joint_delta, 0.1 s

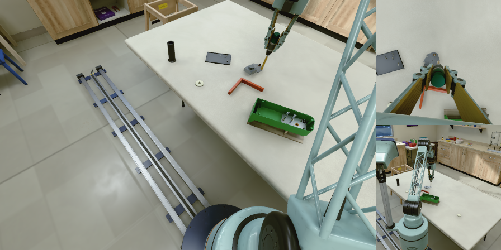R joints 11 40 86 1 54 21, 873 -167 162, 1 1 -100, -54 -84 -1, 33. Torso joints 7. Base. Head 2 57. Camera 50 213 664, 55 2 -84, 4 -100 0

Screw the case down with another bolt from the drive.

R501500499503502499468 B500500500
